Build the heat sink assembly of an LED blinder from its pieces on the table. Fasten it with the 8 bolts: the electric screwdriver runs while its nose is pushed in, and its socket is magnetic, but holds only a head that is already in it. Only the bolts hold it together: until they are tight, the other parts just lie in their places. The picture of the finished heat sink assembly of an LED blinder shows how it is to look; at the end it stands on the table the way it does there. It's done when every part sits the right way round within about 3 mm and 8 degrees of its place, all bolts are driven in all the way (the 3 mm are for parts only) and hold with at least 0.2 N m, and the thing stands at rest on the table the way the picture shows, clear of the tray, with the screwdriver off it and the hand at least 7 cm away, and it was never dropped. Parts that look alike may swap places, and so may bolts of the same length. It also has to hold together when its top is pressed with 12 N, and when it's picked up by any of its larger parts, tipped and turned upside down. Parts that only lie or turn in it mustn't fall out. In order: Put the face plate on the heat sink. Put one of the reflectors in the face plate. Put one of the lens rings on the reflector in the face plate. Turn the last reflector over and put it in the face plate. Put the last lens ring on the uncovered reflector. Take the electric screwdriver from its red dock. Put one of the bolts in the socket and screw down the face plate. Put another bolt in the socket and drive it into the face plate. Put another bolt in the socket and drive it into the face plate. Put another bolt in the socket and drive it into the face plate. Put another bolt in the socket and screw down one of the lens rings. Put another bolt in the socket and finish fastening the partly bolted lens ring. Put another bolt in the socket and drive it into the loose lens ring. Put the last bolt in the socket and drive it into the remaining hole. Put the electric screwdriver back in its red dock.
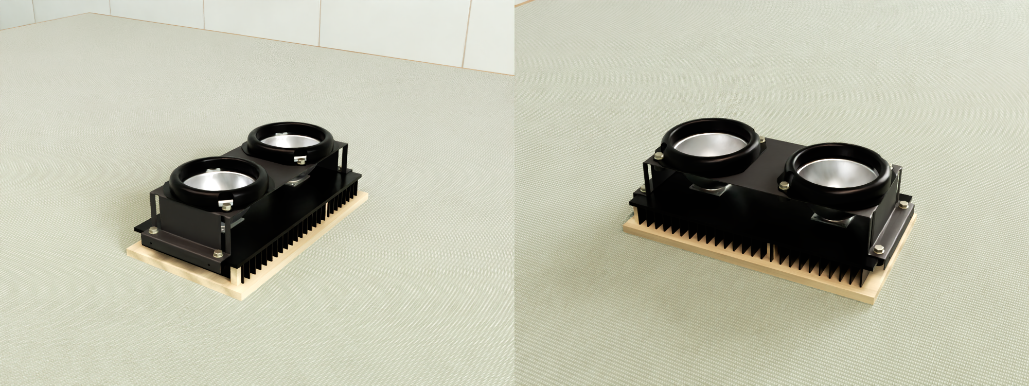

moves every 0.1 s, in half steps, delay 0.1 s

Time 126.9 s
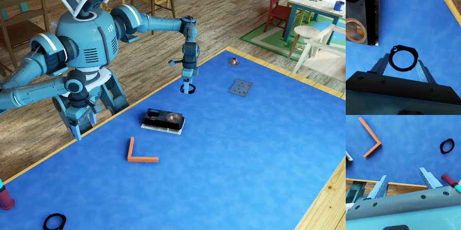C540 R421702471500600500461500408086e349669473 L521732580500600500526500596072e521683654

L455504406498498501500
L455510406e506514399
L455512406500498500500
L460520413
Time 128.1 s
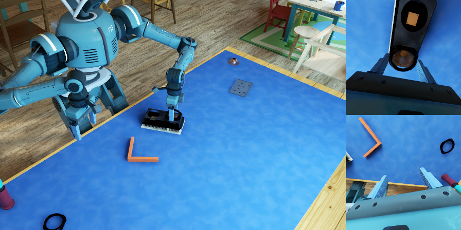C540 R421702471500600500461500408086e349669473 L503744543500600500524500597072e520694616

hold
hold
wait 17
L500502500
L500506500
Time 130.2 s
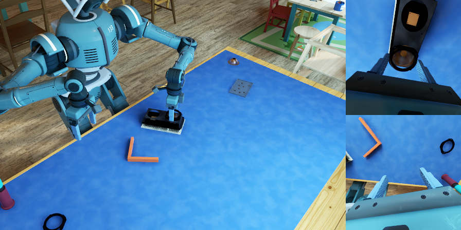C540 R421702471500600500461500408086e349669473 L503744543500600500524500597072e520694616

L500510500
L500512500
L500510500
hold
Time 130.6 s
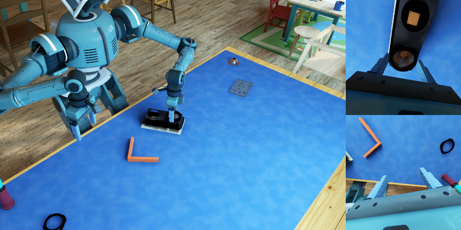C540 R421702471500600500461500408086e349669473 L503746543500600500524500597072e520695616

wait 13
R500502500 L500502500
R500506500 L500506500
R500506500 L500508500
hold
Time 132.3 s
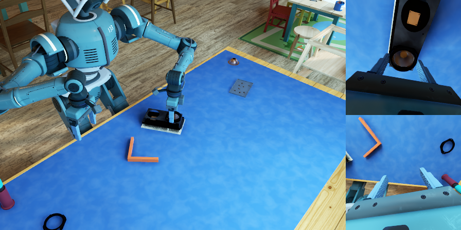C540 R421703471500600500461500408086e349669473 L503747543500600500524500597072e520695616

hold
hold
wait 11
L500500500500500500514
L500500500500500500512
